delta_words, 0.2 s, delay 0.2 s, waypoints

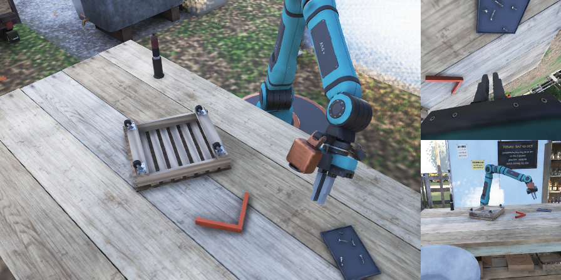R 261 740 581, -31 77 -56, 60 -29 -74, 10. Base. Camera 889, -1 68 73, 100 1 0

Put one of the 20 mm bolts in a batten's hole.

R right 33 down 25 near 43 ccw 15 tipleft 9 B499500500
